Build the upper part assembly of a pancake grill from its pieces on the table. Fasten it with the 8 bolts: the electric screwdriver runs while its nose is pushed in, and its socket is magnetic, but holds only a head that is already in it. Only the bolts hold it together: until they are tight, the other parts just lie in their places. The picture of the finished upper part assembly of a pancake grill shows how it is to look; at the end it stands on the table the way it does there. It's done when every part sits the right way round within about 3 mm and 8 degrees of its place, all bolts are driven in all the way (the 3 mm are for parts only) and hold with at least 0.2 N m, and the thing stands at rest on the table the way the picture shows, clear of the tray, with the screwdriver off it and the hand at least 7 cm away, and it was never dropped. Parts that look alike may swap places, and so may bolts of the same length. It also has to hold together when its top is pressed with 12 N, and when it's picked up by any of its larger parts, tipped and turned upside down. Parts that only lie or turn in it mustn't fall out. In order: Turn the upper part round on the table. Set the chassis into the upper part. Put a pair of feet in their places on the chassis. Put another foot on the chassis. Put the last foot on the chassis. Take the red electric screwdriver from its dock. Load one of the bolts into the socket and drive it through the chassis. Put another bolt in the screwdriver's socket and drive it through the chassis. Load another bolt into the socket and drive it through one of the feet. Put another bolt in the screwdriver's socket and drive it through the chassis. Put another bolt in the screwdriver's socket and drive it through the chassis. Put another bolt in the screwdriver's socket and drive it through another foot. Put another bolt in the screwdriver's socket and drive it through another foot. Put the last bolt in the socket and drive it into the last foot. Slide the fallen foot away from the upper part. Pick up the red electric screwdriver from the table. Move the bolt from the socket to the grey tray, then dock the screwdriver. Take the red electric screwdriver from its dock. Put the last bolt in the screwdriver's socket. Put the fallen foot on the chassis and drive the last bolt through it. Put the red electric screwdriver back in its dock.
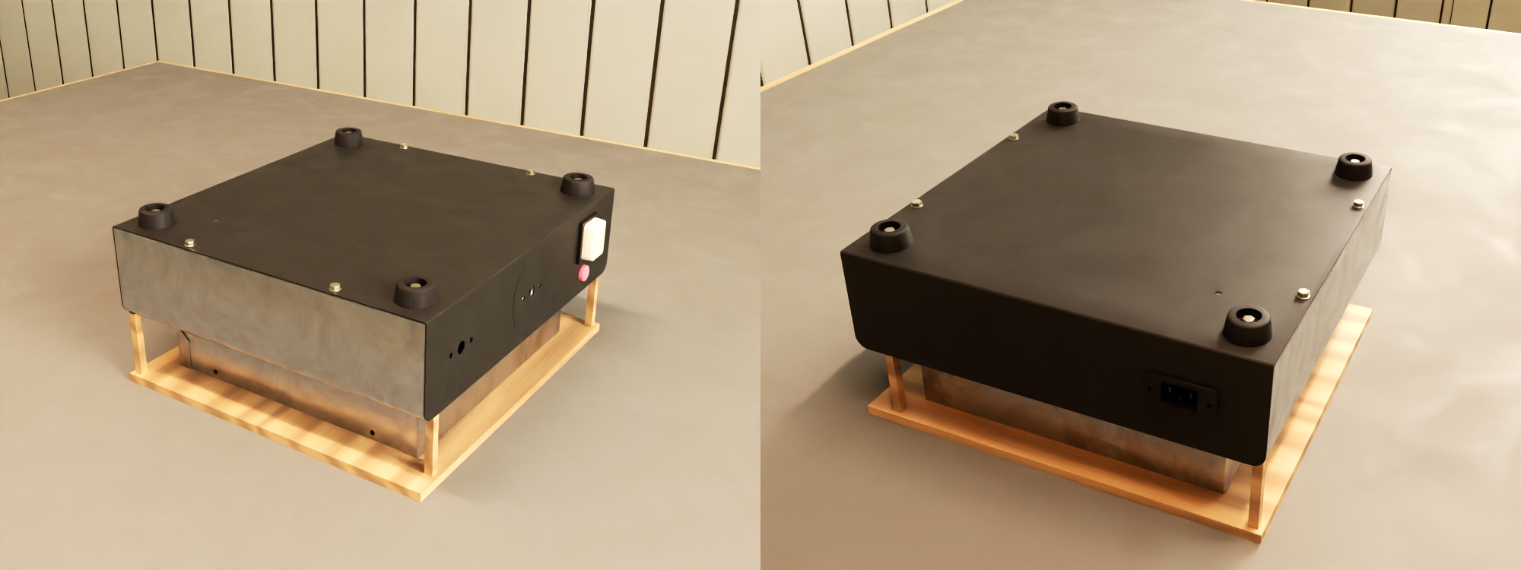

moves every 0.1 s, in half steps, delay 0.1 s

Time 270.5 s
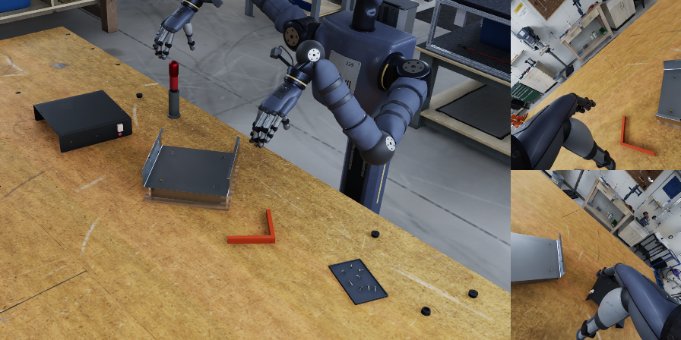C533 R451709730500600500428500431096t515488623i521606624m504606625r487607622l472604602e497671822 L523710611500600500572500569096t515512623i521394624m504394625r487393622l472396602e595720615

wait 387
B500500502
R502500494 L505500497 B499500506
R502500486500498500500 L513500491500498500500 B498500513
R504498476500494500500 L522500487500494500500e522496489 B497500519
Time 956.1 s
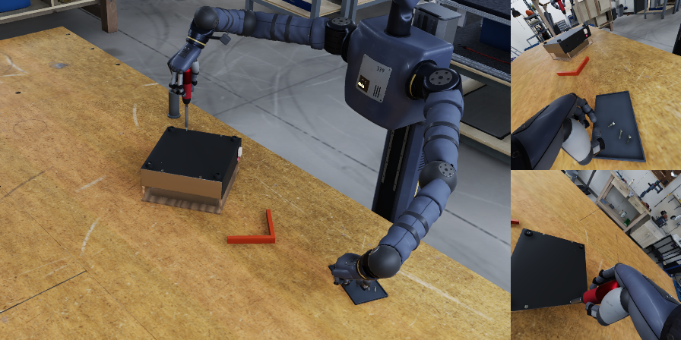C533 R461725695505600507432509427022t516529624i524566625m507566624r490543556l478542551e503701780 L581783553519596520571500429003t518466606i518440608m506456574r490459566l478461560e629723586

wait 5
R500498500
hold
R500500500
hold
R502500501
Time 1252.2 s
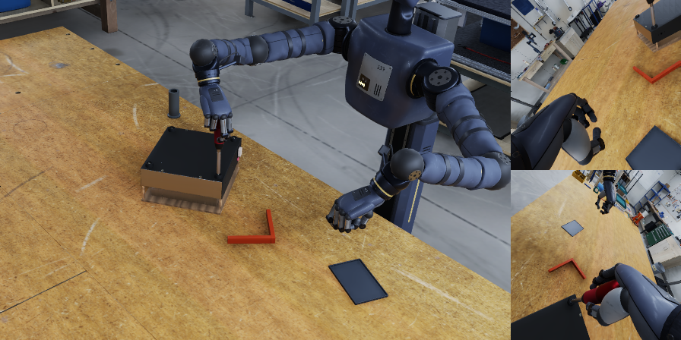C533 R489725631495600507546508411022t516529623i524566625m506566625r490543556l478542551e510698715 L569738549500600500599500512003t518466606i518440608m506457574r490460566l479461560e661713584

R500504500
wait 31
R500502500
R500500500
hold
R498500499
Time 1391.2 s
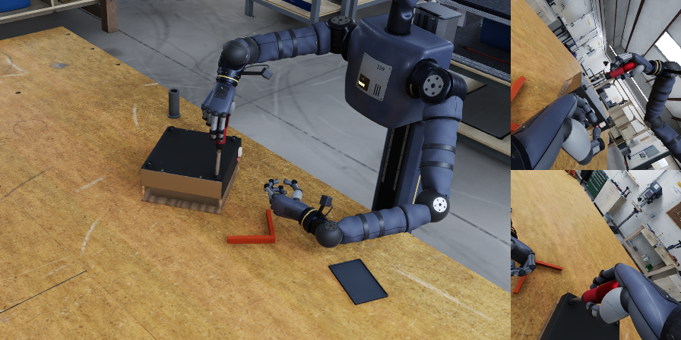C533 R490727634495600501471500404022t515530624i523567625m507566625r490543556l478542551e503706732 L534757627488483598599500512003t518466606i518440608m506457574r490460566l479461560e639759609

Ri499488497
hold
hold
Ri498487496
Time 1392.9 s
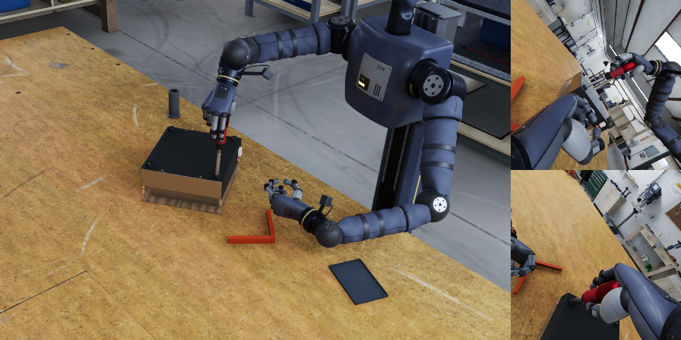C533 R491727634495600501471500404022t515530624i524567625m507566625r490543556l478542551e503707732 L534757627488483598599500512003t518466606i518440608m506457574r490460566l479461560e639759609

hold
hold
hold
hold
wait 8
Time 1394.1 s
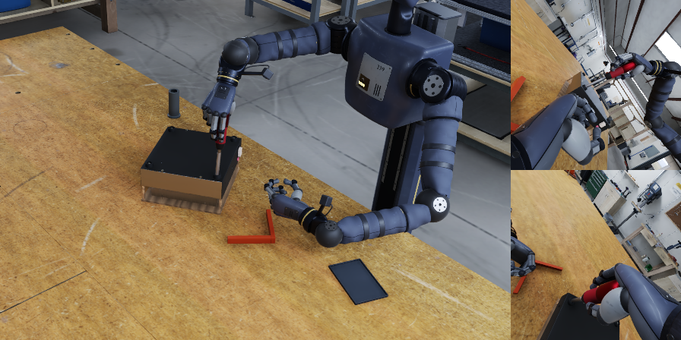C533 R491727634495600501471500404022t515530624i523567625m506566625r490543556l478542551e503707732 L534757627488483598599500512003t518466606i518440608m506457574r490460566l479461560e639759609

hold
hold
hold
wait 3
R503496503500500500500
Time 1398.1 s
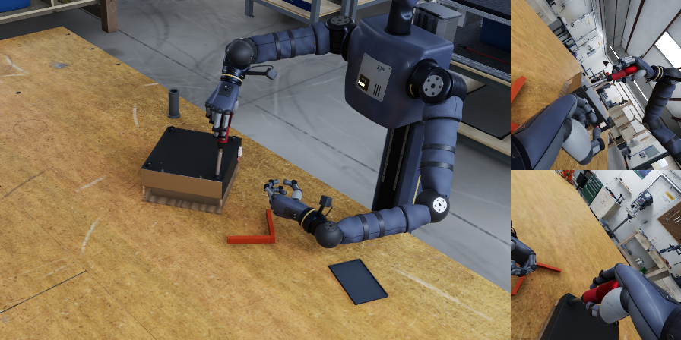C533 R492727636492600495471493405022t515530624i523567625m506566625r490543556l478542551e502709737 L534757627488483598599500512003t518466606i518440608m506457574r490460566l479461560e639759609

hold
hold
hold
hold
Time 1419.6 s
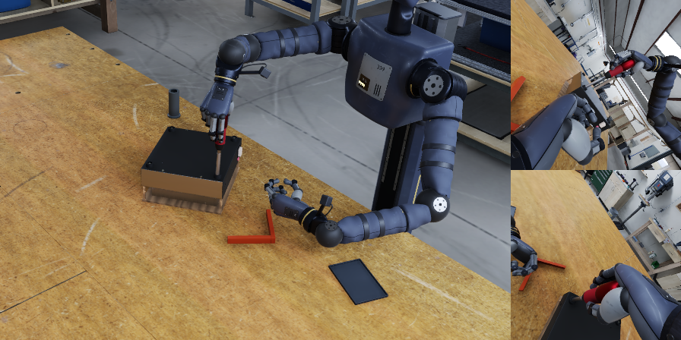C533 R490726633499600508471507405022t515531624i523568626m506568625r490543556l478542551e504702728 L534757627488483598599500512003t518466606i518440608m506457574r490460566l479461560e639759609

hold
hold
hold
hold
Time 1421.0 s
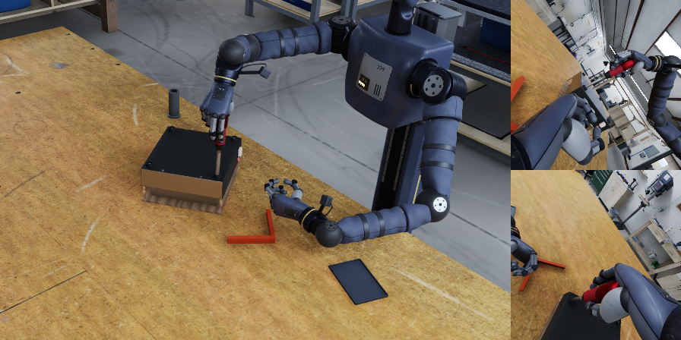C533 R490726633499600508471507405022t515531624i523568626m506568625r490543556l478542551e504702728 L534757627488483598599500512003t518466606i518440608m506457574r490460566l479461560e639759609

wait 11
Rm500486494
hold
hold
hold
R499504502
R499506502
R501508504
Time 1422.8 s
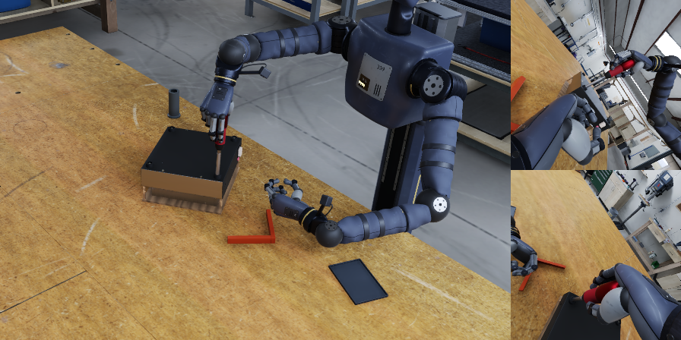C533 R490726633499600508471507405022t515531624i523568626m506567625r490543556l478542551e504702728 L534757627488483598599500512003t518466606i518440608m506457574r490460566l479461560e639759609

R501512504
R499514502
R499514502
R499514504
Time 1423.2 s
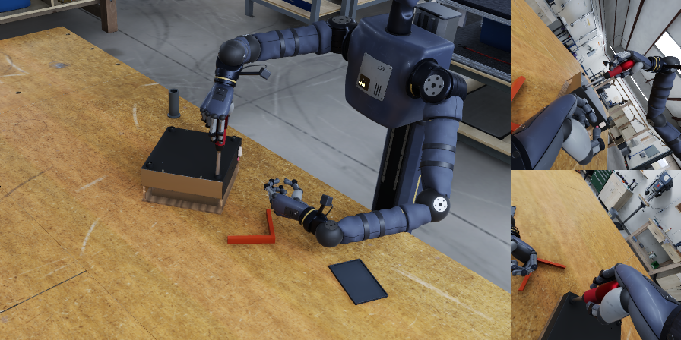C533 R491727633499600507471507404022t515531624i523568626m506568625r490543556l478542551e504703728 L534757627488483598599500512003t518466606i518440608m506457574r490460566l479461560e639759609

Rt505517495
R492512506t511518495
Rt514518495
Rt515519494
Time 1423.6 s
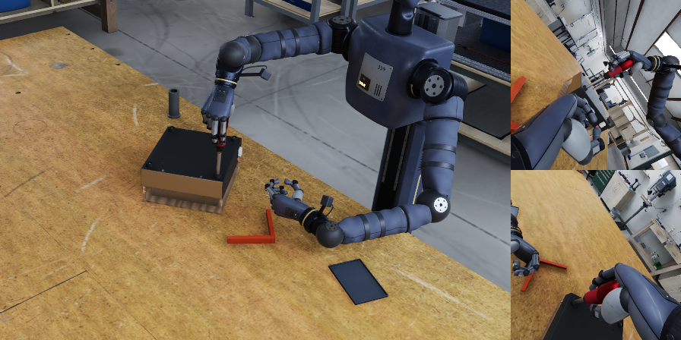C533 R491727632500600509473508404021t507531623i524565625m507568625r490543556l478542551e505703727 L535757627488483598599500513003t518466606i518440608m506457574r490460566l479461560e639759609

hold
hold
Rt508519494
hold
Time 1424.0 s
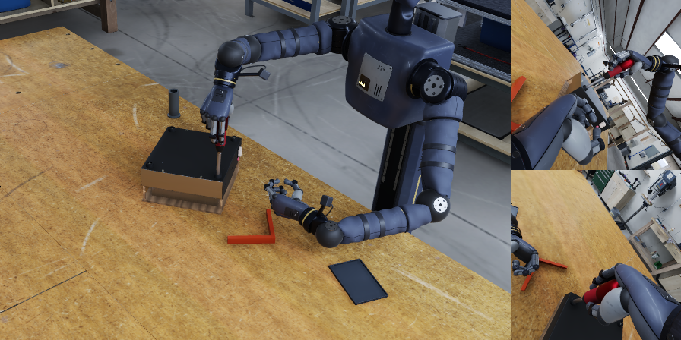C533 R491727632500600509472508404022t516530624i524566625m506568625r490543556l478542551e505703727 L534757627488483598599500512003t518466606i518440608m506457574r490460566l479461560e639759609

Rt504518494i497486496m500487495
hold
hold
Rt503518494
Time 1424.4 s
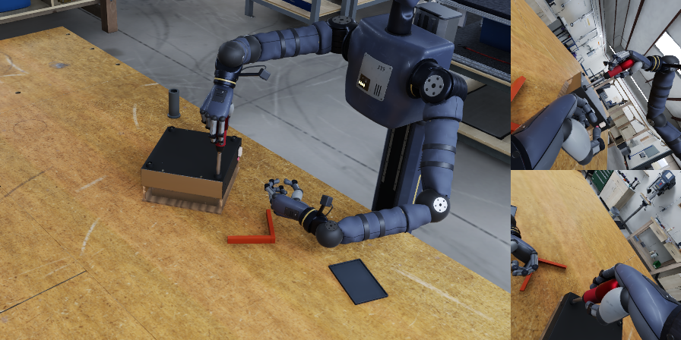C533 R491727632500600509471508405022t517530624i523567625m506567625r490543556l478542551e505703727 L534757627488483598599500512003t518466606i518440608m506457574r490460566l479461560e639759609

hold
hold
hold
Rt502518494
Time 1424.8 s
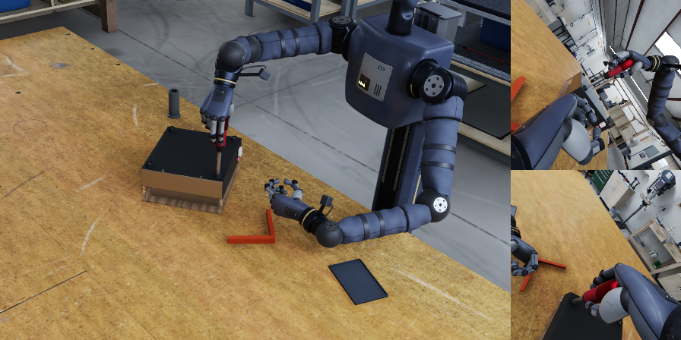C533 R491727632500600509471508405022t517530624i523567625m506567625r490543556l478542551e505703727 L534757627488483598599500512003t518466606i518440608m506457574r490460566l479461560e639759609

hold
hold
hold
R498506508
R498502508
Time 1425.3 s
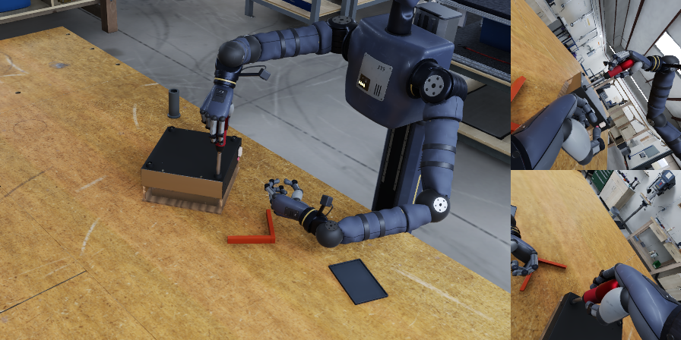C533 R491727632500600509471508405022t517530624i523567625m506567625r490543556l478542551e505703727 L534757627488483598599500512003t518466606i518440608m506457574r490460566l479461560e639759609

R498498508t501518495
R498498508
hold
Rt501518494
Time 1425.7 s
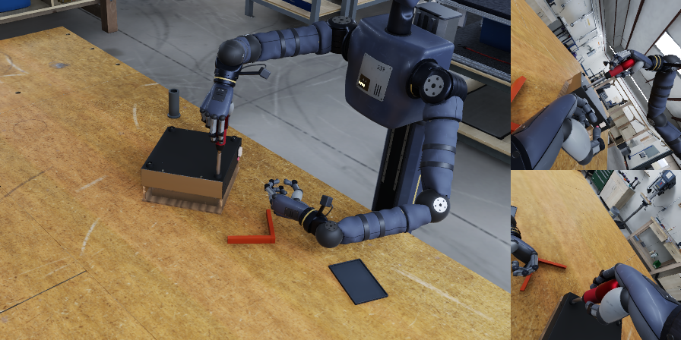C533 R491726632500600509471509405022t517530624i523567625m506567625r490543556l478542551e505702727 L534757627488483598599500512003t518466606i518440608m506457574r490460566l479461560e639759609

hold
hold
hold
Rt500518494
hold
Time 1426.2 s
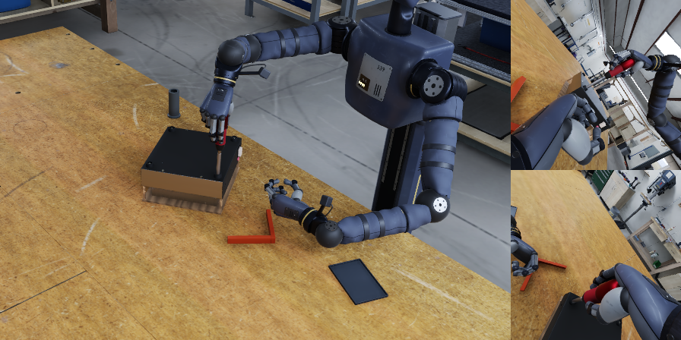C533 R491726632500600509471509405022t517530624i523567625m506567625r490543556l478542551e505702727 L534757627488483598599500512003t518466606i518440608m506457574r490460566l479461560e639759609

Ri499486496
hold
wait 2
Rt500518494
hold
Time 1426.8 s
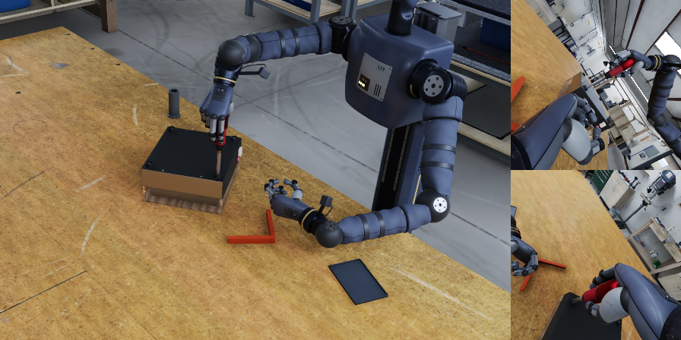C533 R490726632500600509471509405022t516530624i524567625m506567625r490543556l478542551e505702727 L534757627488483598599500512003t518466606i518440608m506457574r490460566l479461560e639759609

hold
Rm500487496
hold
hold
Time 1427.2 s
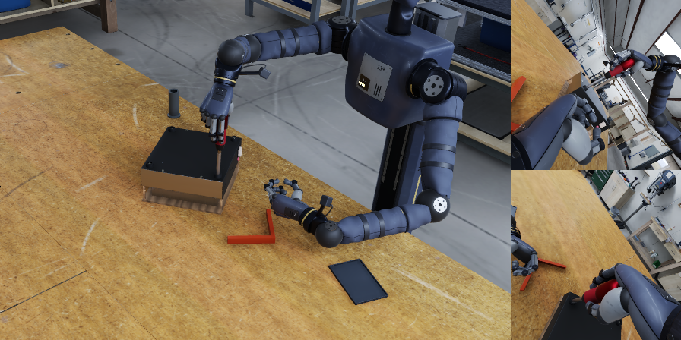C533 R490726632500600509471509405022t516530624i524567625m507568625r490543556l478542551e505702727 L534757627488483598599500512003t518466606i518440608m506457574r490460566l479461560e639759609

hold
Rt500518494m499487495
hold
hold
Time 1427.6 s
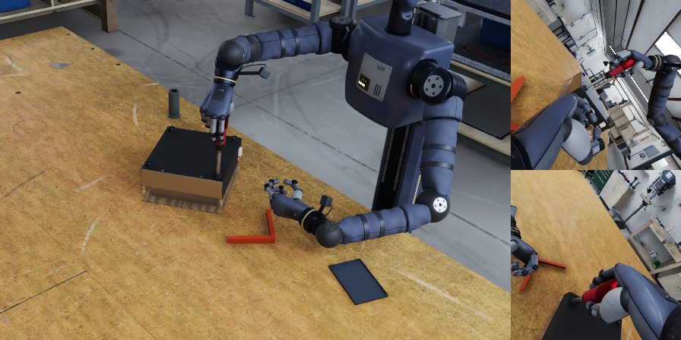C533 R490726632500600509471509405022t516530624i524567625m507568625r490543556l478542551e505702727 L534757627488483598599500512003t518466606i518440608m506457574r490460566l479461560e639759609

hold
hold
hold
hold
hold
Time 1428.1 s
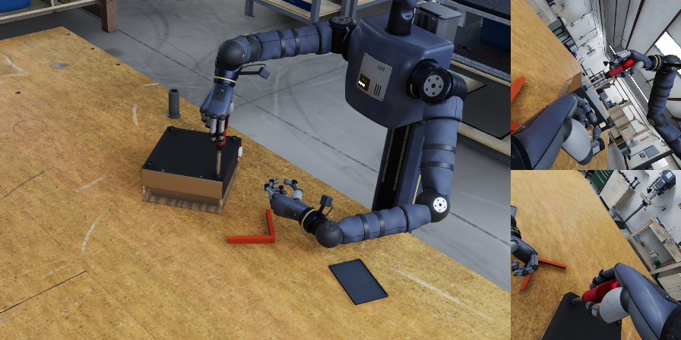C533 R491726632500600509471509405022t516531624i524567625m506568625r490543556l478542551e505702727 L534757627488483598599500512003t518466606i518440608m506457574r490460566l479461560e639759609

hold
hold
hold
hold
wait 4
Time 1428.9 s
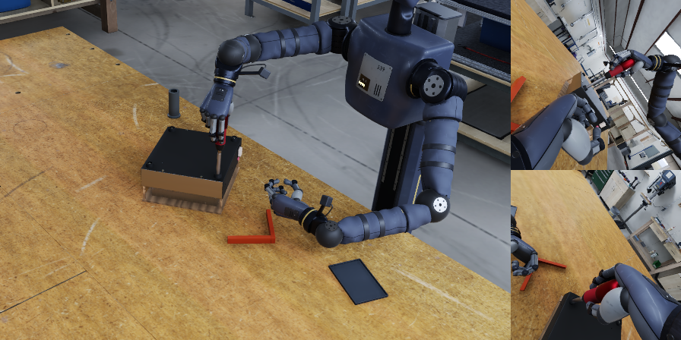C533 R491726632500600509471509405022t516531624i524567625m506568625r490543556l478542551e505702727 L534757627488483598599500512003t518466606i518440608m506457574r490460566l479461560e639759609

hold
hold
hold
hold
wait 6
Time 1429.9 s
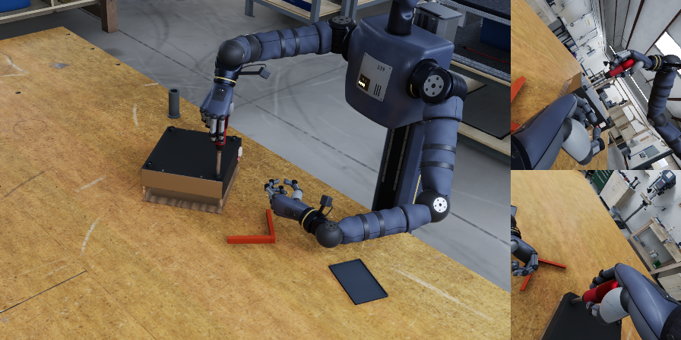C533 R491726632500600509471509405022t515531624i524567625m506568625r490543556l478542551e505702727 L534757627488483598599500512003t518466606i518440608m506457574r490460566l479461560e639759609

hold
hold
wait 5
Ri497486495
hold
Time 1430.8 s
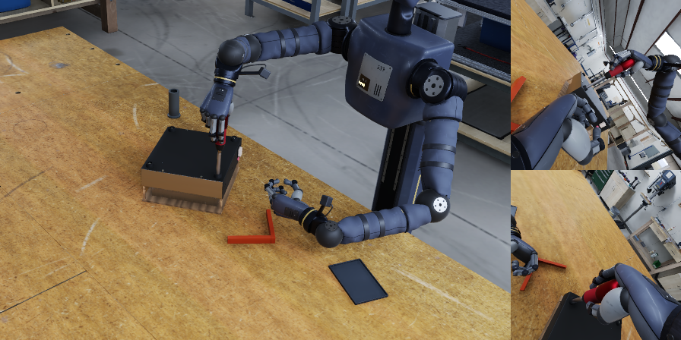C533 R491726632500600509471509405022t515531624i524567625m506568625r490543556l478542551e505702727 L534757627488483598599500512003t518466606i518440608m506457574r490460566l479461560e639759609

hold
Ri498486496
hold
hold
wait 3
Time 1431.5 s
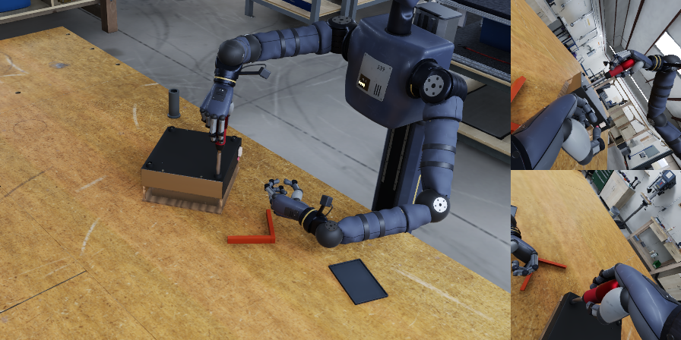C533 R491726632500600509471509405022t515531624i524567625m506568625r490543556l478542551e505702727 L534757627488483598599500512003t518466606i518440608m506457574r490460566l479461560e639759609

hold
hold
hold
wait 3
R499500504502502499500
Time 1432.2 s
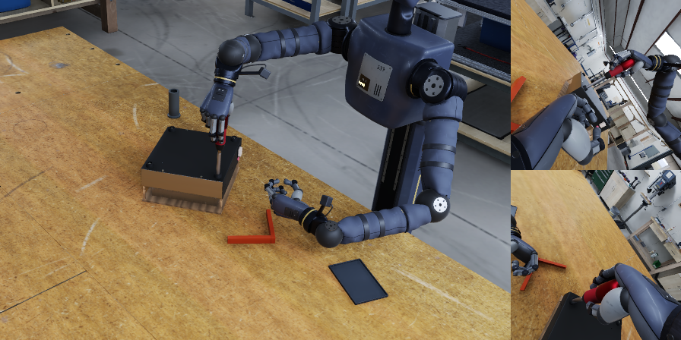C533 R491726632500600509471509405022t515531624i524567625m506568625r490543556l478542551e505702727 L534757627488483598599500512003t518466606i518440608m506457574r490460566l479461560e639759609

R498498499504502499500
R499498498506500500500
R501498498508500500500
R499498498508500500500
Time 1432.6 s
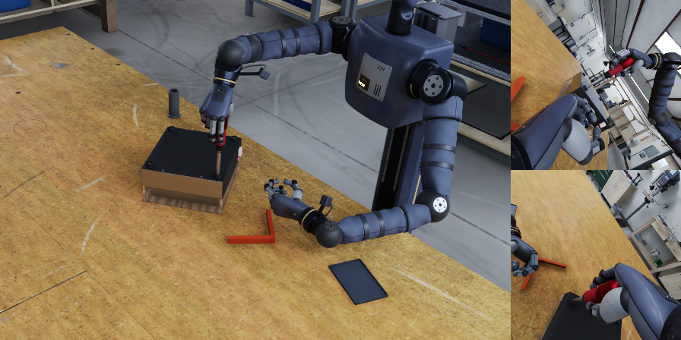C533 R490726632500599512471512405022t515531624i524567625m506568625r490543556l478542551e506701725 L534757627488483598599500512003t518466606i518440608m506457574r490460566l479461560e639759609

R499498498506500500500
hold
R499496502
hold
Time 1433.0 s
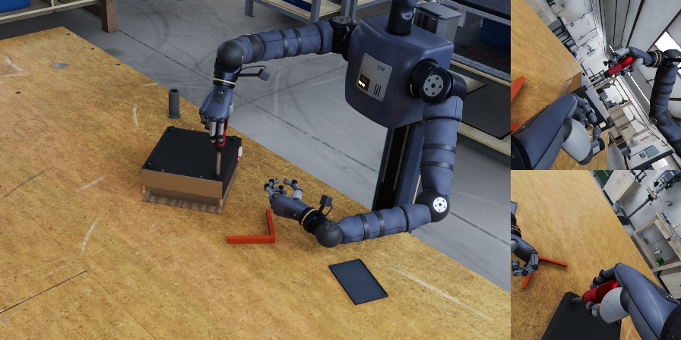C533 R490726631500599515471514405022t515531624i524567625m506568625r490543556l478542551e507700722 L534757627488483598599500512003t518466606i518440608m506457574r490460566l479461560e639759609

hold
hold
hold
hold
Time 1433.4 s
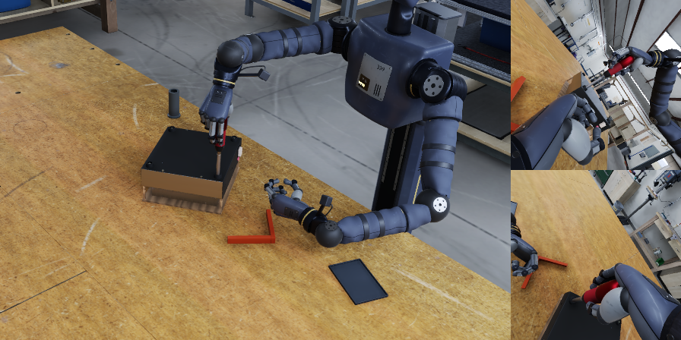C533 R490726631500599515471514405022t515530624i523567625m506568625r490543556l478542551e507700722 L534757627488483598599500512003t518466606i518440608m506457574r490460566l479461560e639759609

hold
hold
hold
hold
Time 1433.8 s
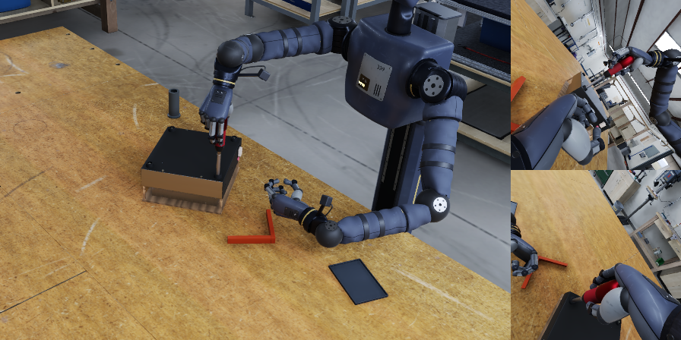C533 R490726631500599515471514405022t515530624i523567625m506568625r490543556l478542551e507700722 L534757627488483598599500512003t518466606i518440608m506457574r490460566l479461560e639759609

hold
hold
hold
hold
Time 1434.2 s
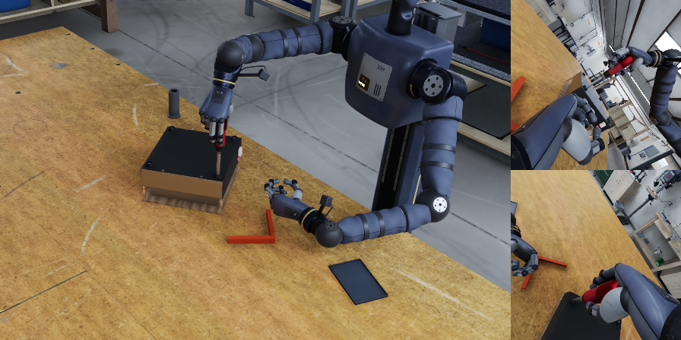C533 R490726631500599515471514405022t515530624i523567625m506568625r490543556l478542551e507700722 L534757627488483598599500512003t518466606i518440608m506457574r490460566l479461560e639759609

hold
hold
hold
hold
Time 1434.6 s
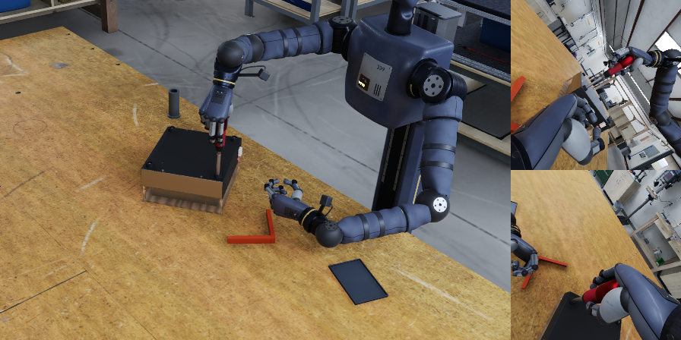C533 R490726631500599515471514405022t515530624i523567625m506568625r490543556l478542551e507700722 L534757627488483598599500512003t518466606i518440608m506457574r490460566l479461560e639759609

hold
hold
hold
hold
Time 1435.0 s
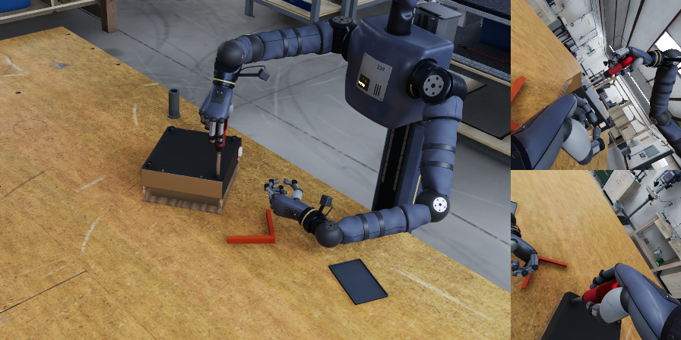C533 R490726631500599515471514405022t515530624i523567625m506568625r490543556l478542551e507700722 L534757627488483598599500512003t518466606i518440608m506457574r490460566l479461560e639759609

hold
hold
hold
hold
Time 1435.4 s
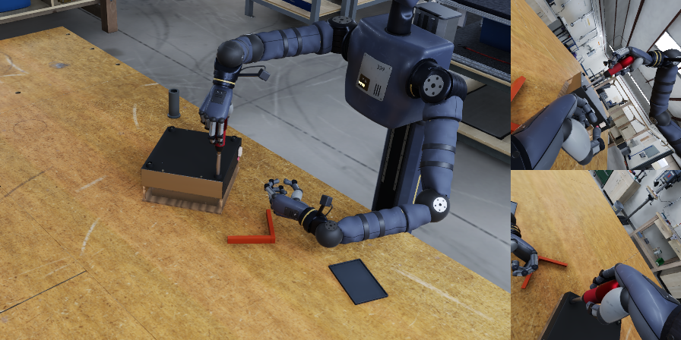C533 R490726631500599515471514405022t515530624i523567625m506568625r490543556l478542551e507700722 L534757627488483598599500512003t518466606i518440608m506457574r490460566l479461560e639759609

hold
hold
hold
hold
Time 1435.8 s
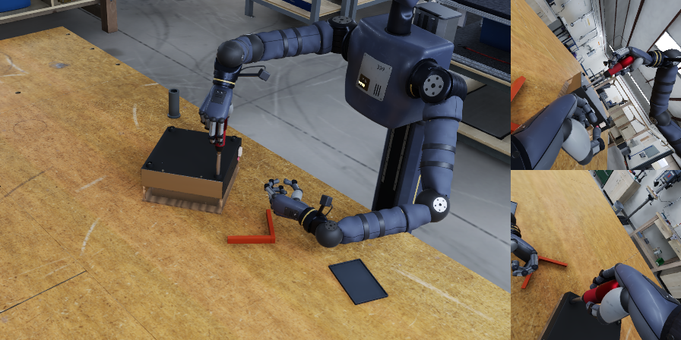C533 R490726631500599515471514405022t515530624i523567625m506568625r490543556l478542551e507700722 L534757627488483598599500512003t518466606i518440608m506457574r490460566l479461560e639759609

hold
hold
hold
hold
hold
